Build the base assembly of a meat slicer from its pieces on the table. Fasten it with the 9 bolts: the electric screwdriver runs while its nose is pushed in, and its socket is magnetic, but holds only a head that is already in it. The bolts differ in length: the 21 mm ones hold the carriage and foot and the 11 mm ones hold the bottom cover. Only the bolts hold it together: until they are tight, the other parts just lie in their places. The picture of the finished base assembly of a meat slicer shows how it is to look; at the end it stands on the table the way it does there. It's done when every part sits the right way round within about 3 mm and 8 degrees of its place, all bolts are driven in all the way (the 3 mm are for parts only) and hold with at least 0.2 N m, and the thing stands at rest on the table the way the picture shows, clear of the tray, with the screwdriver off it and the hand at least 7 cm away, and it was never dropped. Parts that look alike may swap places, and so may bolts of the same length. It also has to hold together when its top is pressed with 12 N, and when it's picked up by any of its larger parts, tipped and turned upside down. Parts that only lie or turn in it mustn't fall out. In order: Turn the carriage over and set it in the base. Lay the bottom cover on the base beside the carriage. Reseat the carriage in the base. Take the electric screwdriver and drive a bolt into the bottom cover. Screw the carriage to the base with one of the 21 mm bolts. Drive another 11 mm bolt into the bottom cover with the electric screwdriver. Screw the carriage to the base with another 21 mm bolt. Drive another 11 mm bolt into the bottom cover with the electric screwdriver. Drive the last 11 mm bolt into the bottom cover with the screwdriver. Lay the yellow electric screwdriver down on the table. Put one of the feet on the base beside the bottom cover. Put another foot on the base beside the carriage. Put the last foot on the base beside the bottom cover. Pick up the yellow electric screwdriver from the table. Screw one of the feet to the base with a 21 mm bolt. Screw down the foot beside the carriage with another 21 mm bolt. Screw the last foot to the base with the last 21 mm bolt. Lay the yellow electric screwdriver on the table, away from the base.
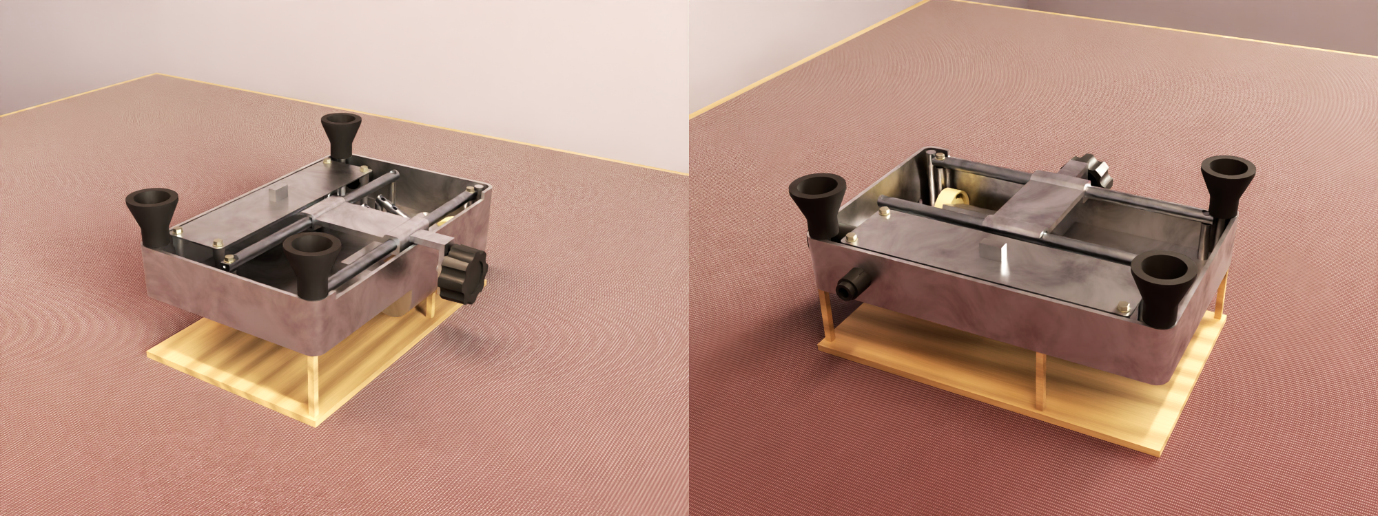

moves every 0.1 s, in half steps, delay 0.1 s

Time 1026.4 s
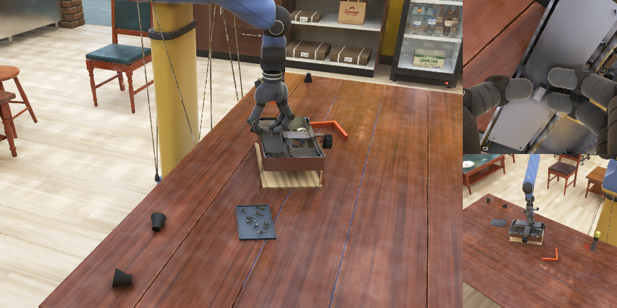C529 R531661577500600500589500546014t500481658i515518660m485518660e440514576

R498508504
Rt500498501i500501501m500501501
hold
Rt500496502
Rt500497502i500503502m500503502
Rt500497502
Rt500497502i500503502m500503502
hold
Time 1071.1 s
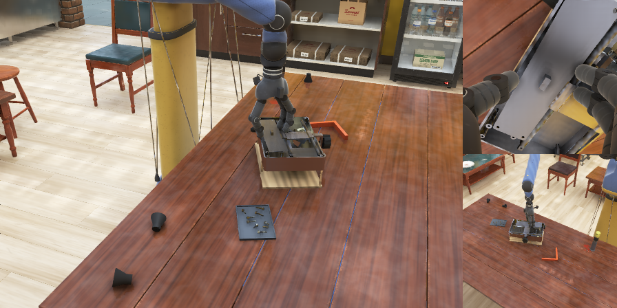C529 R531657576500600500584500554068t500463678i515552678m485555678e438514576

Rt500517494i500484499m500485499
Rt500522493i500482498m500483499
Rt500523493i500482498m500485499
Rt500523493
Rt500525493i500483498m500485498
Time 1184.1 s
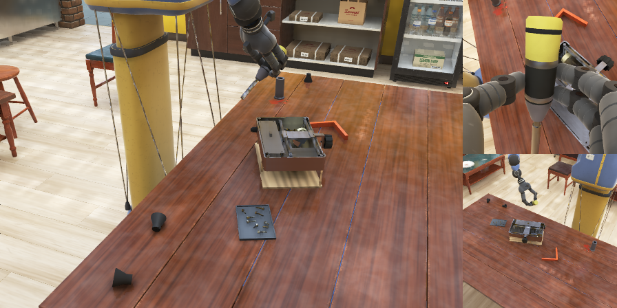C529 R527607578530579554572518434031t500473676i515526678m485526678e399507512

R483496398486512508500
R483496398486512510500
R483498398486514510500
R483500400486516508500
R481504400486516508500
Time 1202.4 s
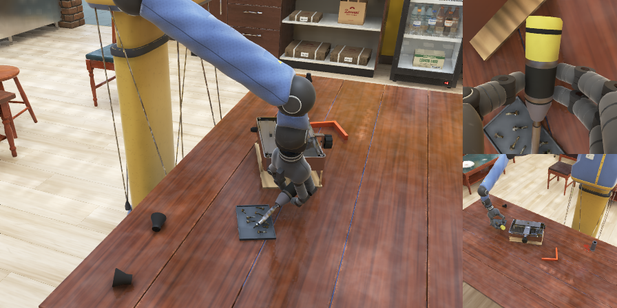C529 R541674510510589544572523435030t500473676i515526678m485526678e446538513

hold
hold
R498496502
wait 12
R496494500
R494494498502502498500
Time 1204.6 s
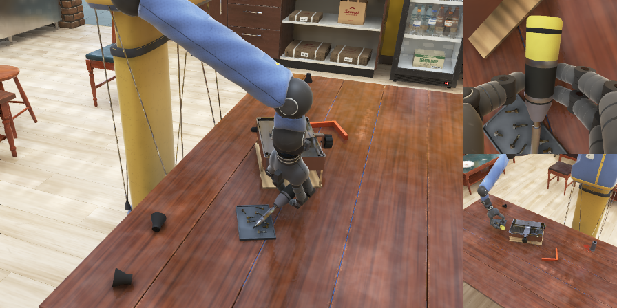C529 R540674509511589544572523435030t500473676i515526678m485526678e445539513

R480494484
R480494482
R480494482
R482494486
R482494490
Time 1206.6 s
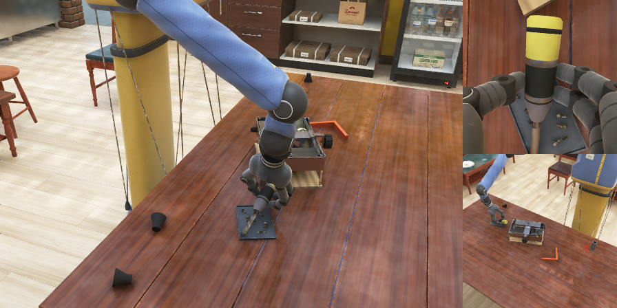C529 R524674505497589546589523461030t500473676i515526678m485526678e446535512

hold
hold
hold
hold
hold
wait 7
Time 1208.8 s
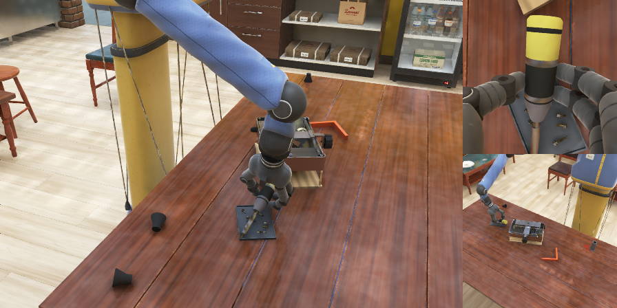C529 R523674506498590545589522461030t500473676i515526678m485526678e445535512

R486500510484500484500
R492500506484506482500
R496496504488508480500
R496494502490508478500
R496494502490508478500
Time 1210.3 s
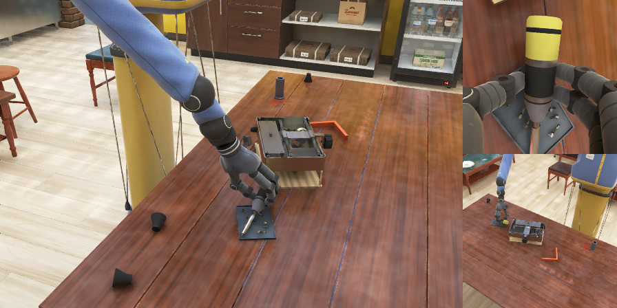C529 R521676507549586511577463449030t500472676i515526678m485525678e403522512

R494496506490508478500
R494498504490508478500i500484495
R496496502490508478500
R496496504490508478500
R494496506490508478500
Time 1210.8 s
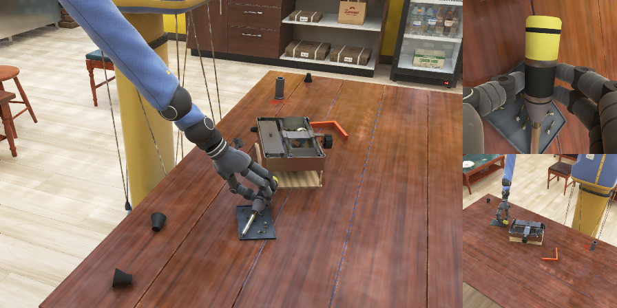C529 R521676507564577500565445448030t500472676i515526678m485525678e399521513

R494496504490508478500
R496496502492508480500
hold
R498496504498502494500
Rt500521492
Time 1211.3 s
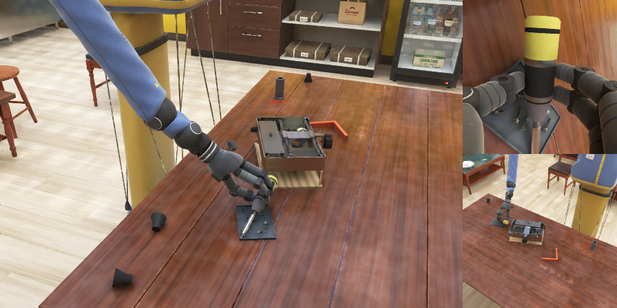C529 R521676507574567492554433449030t500472676i515525678m485525678e398524514

hold
hold
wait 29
R498492504
R500486506
R506480506502502500500
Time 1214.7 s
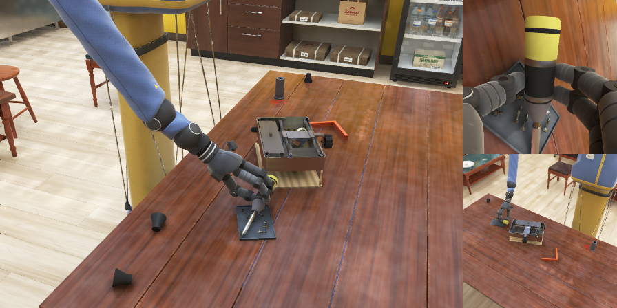C529 R521676508575566491553433449030t500472676i515525678m485525678e398525514

R514472502504504498500m500485495
R518468496504508496500
R516470492506508496500
R510476494504506498500
R504486498502504498500
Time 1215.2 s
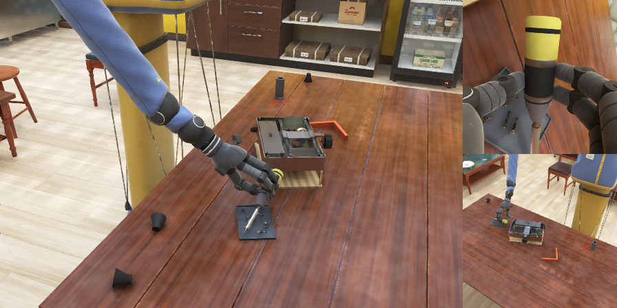C529 R524670507576565490550434444030t500472676i515525678m485525678e397522514

hold
hold
hold
R498494502
hold
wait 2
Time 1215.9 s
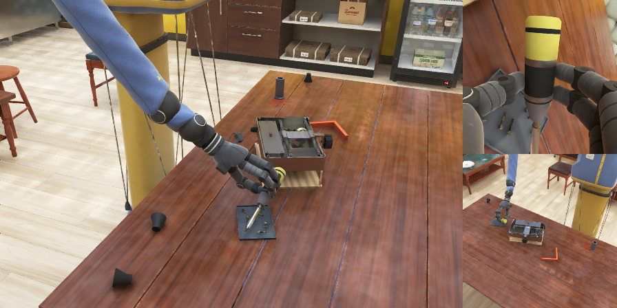C529 R525669506576564489548434442030t500472676i515525678m485525678e397522514

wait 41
Ri500485495
hold
hold
hold
hold
R498490504t500522492
R500472516504500498500
R504450528508500494500
R506430540512500492500
R504418548514500490500
R504410550516500488500
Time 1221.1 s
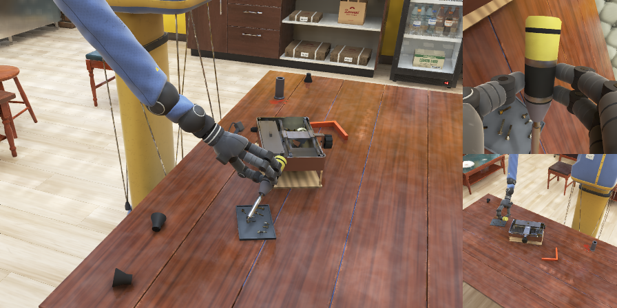C529 R526660511578562493546436439030t500472676i515526678m485525678e394517514

R506410554518500488500
R507410560520500486500
R507412564522500486500
R507418566522500484500
R507422568524500482500
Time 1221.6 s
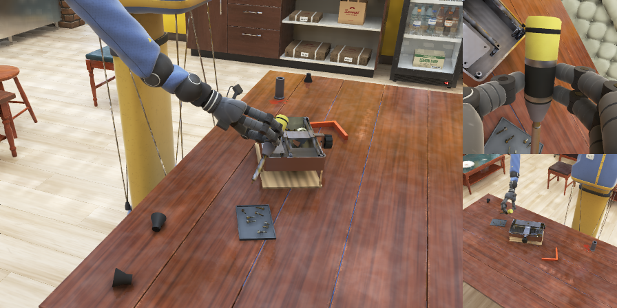C529 R527637526584554502538442428030t500472676i515526678m485525678e387504515

R505428570526498482500
R505432576528498482500
R503440584528498482500
R501448590530498482500
R505454592530496482500
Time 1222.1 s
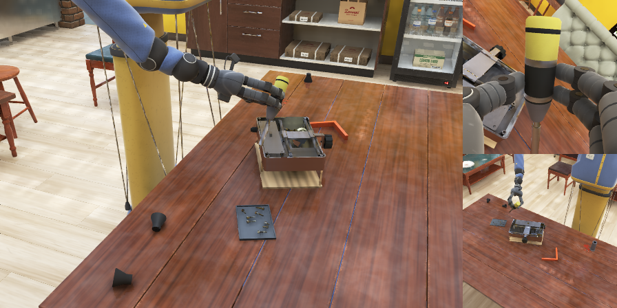C529 R529618546591539513530456416030t500472676i515526678m485525678e384499516

R509462594532496482500
R511470594532494482500
R511480592532494482500
R511494594532494482500
R507512594532494482500e548592496
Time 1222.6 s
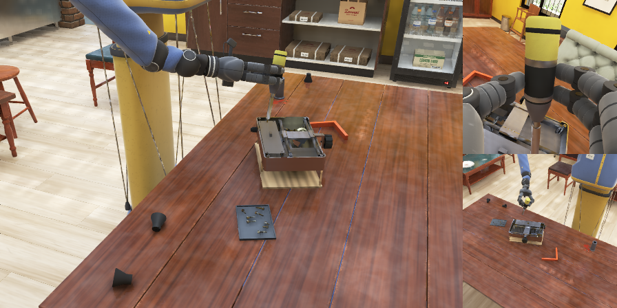C529 R532609571595518525528478407030t500472676i515526678m485525678e388509515

R507526588530494482500
R507534582528494484500
R501542564520496490500
R496538544510498494500
R494534532
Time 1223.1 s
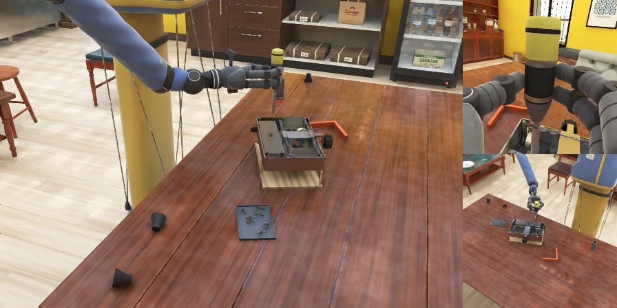C529 R533616591595498531531498405030t500472676i515526678m485526678e400534515

R494526522
R496512512500500500500
hold
hold
hold
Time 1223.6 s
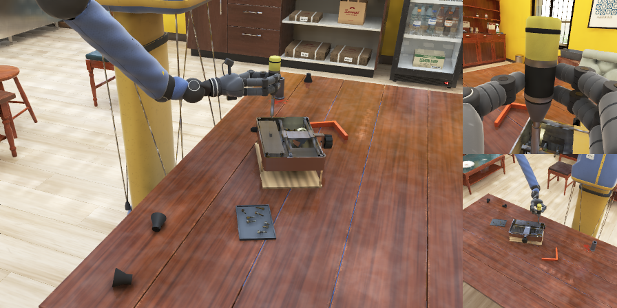C529 R532622596595497532531499405030t500472676i515526678m485526678e403542517

hold
hold
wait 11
Rm500485496
hold
hold
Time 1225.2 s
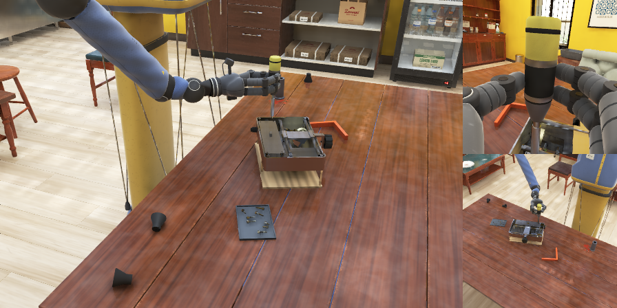C529 R533622596595497532532499405030t500473676i515526678m485526678e403542517

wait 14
Rm500484495
hold
hold
hold
hold
hold
hold
hold
hold
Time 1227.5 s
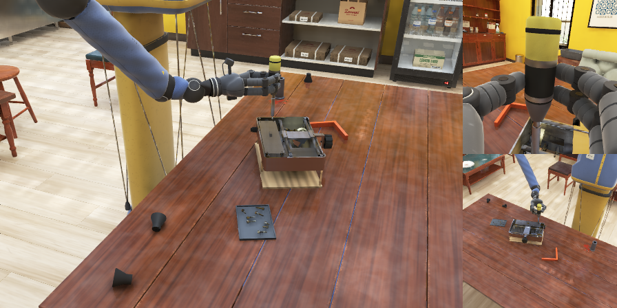C529 R533622596595497532532499405030t500473676i515526678m485526678e403542517

hold
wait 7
R500498506
R506502516
R510508522
R508510516
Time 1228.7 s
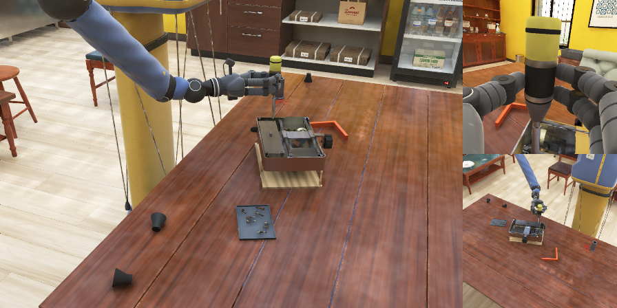C529 R534623598595497532532499405030t500473676i515526678m485526678e404543517

R504508508
hold
hold
hold
hold
hold
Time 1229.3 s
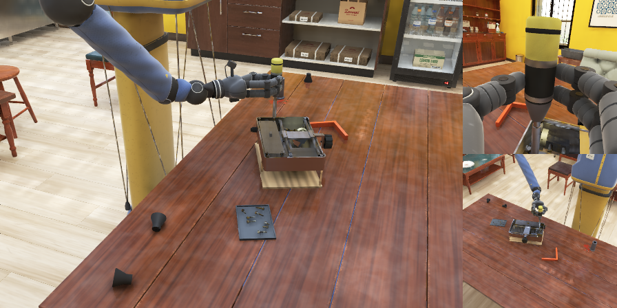C529 R535625599595497532532499405030t500473676i515526678m485526678e405546518

hold
hold
hold
Ri500485496
hold
hold
Ri500484495
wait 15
Rt500521492
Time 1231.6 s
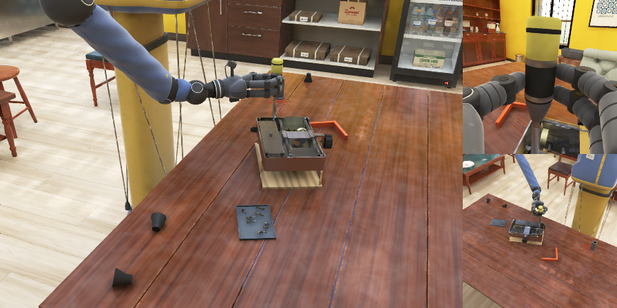C529 R535625599595497532532499405030t500473676i515526678m485526678e405546518

hold
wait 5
R498498504
R496498504
R494496504
R496496504
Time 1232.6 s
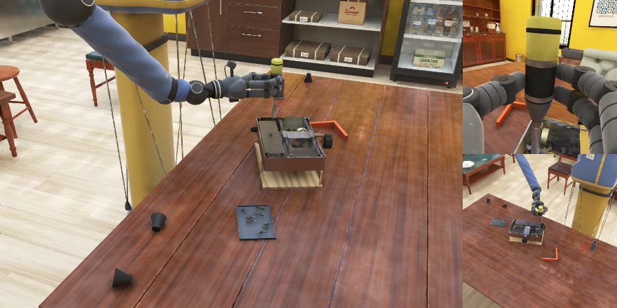C529 R534625599595497532531499405030t500473676i515526678m485526678e405546518

hold
hold
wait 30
R500496504
R502494504
R502494504
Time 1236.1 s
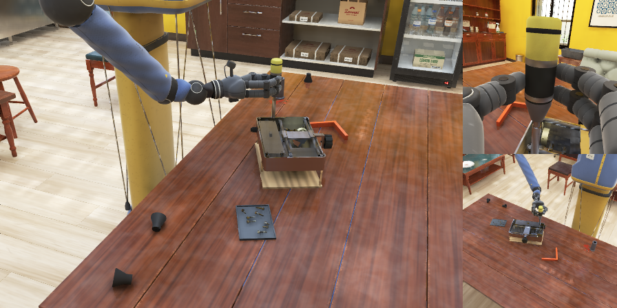C529 R534625600595497532532499405030t500473676i515526678m485526678e405546518

hold
hold
hold
hold
hold
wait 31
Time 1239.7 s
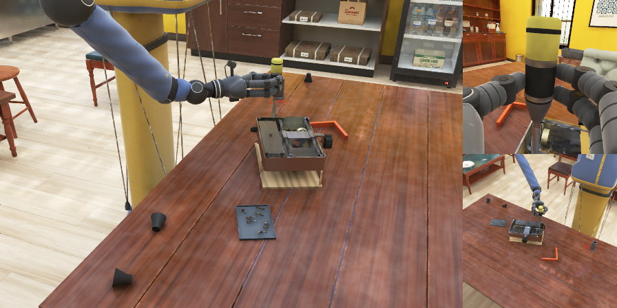C529 R534625600595497532532499405030t500473676i515526678m485526678e405546518

R498500502
R498504502
R500506504
R500504504
R498496502
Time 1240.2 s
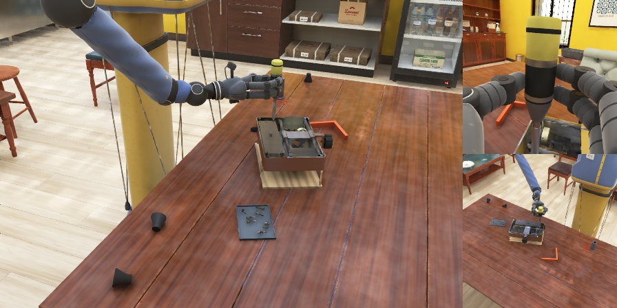C529 R535627600595497532532499405030t500473676i515526678m485526678e406547518

R498496502
hold
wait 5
R498494504
R498490504t500520492
R498488502
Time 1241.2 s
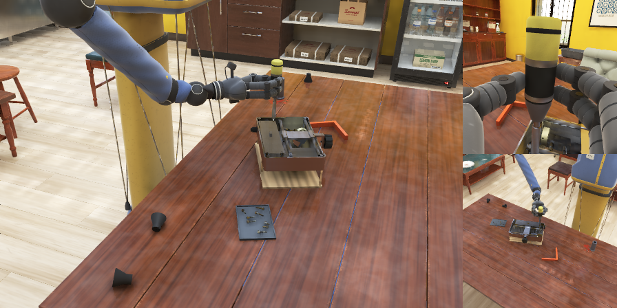C529 R534626600595497532532499405030t500473676i515526678m485526678e406547518

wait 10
Rt500520493
hold
hold
Rm500483494
hold
hold
hold
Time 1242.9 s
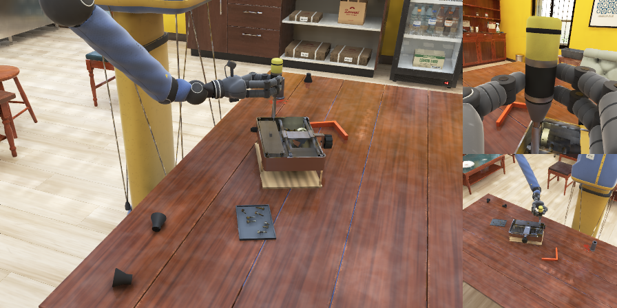C529 R534625600595497532532499405030t500473676i515526678m485526678e405546518

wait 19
Ri500483494
hold
R500494504
R500492504
R500490502i500484495
R498492502
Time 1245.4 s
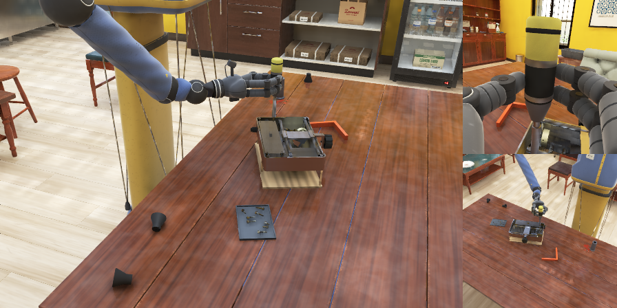C529 R534625600595497532532499405030t500473676i515526678m485526678e405546518

Rm500484495
hold
hold
hold
hold
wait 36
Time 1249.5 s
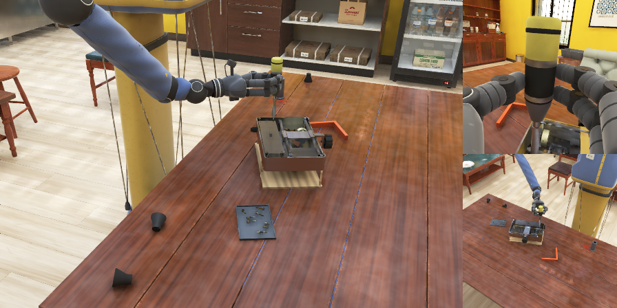C529 R534624600595497532532499405030t500473676i515526678m485526678e405546518

hold
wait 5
R500494502
R500490502
R498490504
hold
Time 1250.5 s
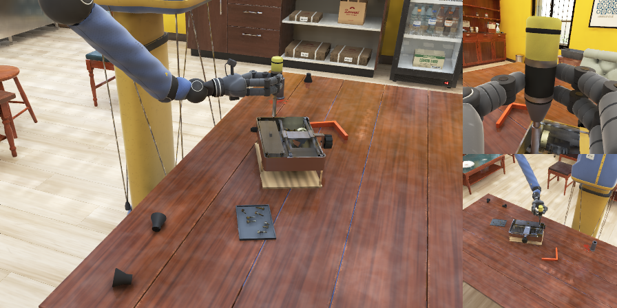C529 R535624599595497531531499405030t500473676i515526678m485526678e405545518

hold
R500496502
hold
hold
hold
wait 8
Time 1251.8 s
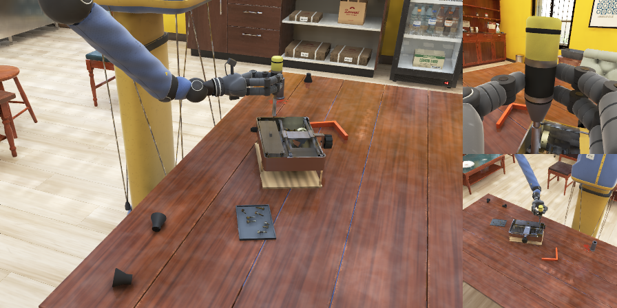C529 R534624600595497532532499405030t500473676i515526678m485526678e405545518

hold
hold
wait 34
R498492504
R498488504
hold
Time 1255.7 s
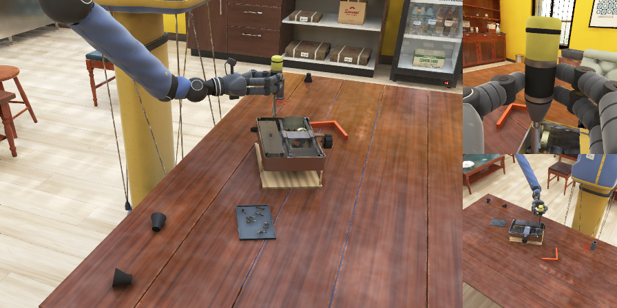C529 R534623600595497532531499405030t500473676i515526678m485526678e405545518

hold
hold
hold
hold
hold
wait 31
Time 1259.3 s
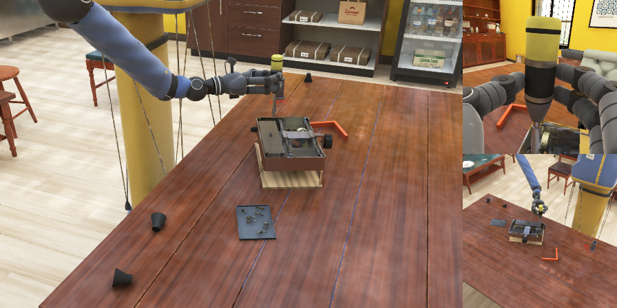C529 R534623600595497532532499405030t500473676i515526678m485526678e404544518

hold
hold
hold
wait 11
R500492502
R500490502
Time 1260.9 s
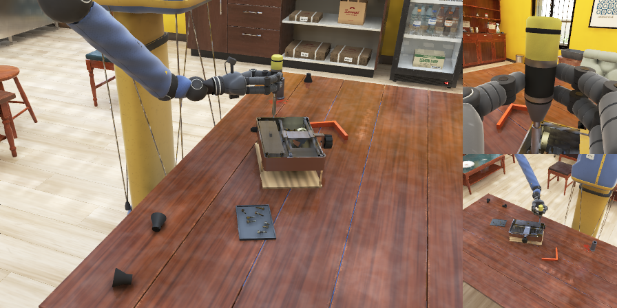C529 R534622600595497532532499405030t500473676i515526678m485526678e404544518

hold
R498494502
hold
hold
hold
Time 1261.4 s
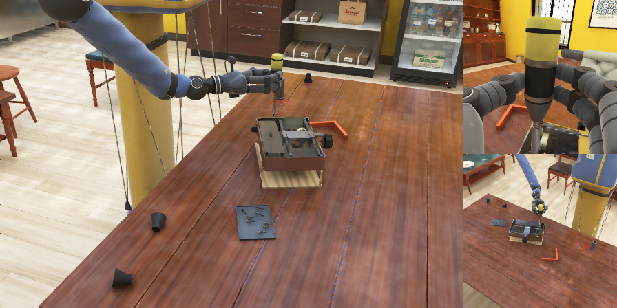C529 R534622600595497532532499405030t500473676i515526678m485526678e404544517

hold
hold
hold
hold
hold
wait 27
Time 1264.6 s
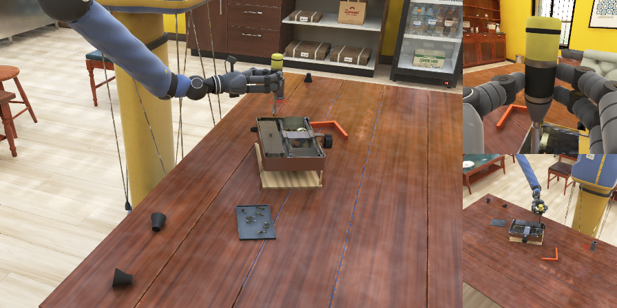C529 R534622600595497532532499405030t500473676i515526678m485526678e404544517

hold
hold
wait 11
R498494504
R498490504
hold
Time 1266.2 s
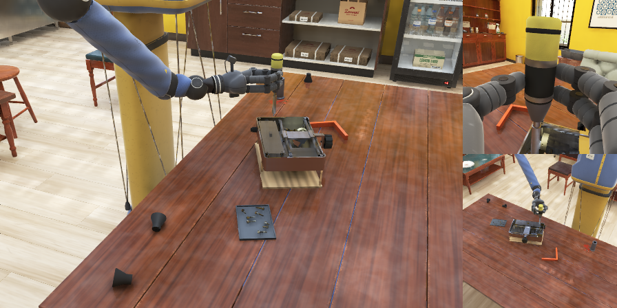C529 R534621600595497532532499405030t500473676i515526678m485526678e404544517

R500494502
hold
hold
hold
hold
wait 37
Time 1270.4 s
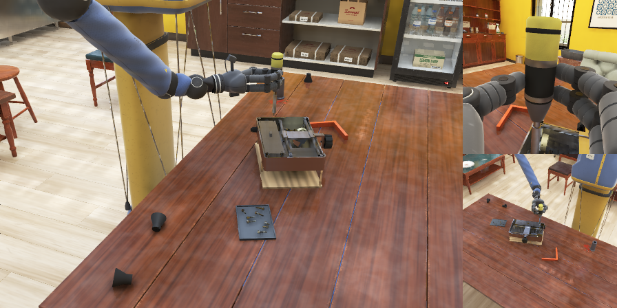C529 R534621600595497532532499405030t500473676i515526678m485526678e404543517

hold
hold
R498494504
R498490504
R498490502
R500492502
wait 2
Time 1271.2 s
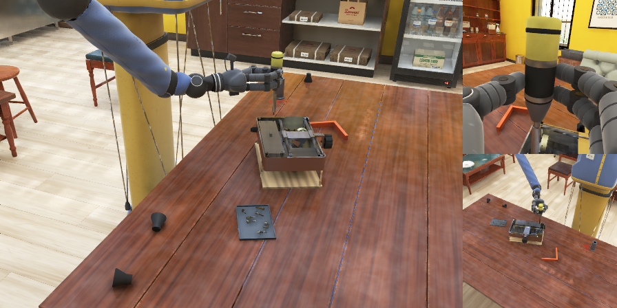C529 R534620599595497531531499405030t500473676i515526678m485526678e403542517

hold
hold
hold
hold
hold
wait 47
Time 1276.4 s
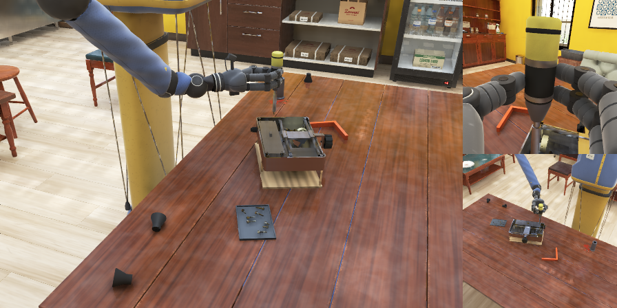C529 R535620600595497532532499405030t500473676i515526678m485526678e403543517

Rt500521492
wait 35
R498502504
R498514502500500498500
R498520502m500483494
R498520502500500498500
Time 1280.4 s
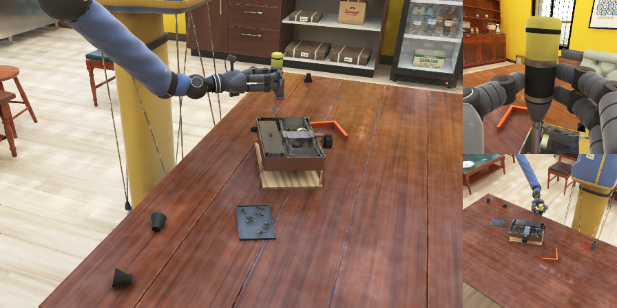C529 R534621600595496532532499405030t500473676i515526678m485526678e404544517

R498514504
R498508504
R498504502
hold
hold
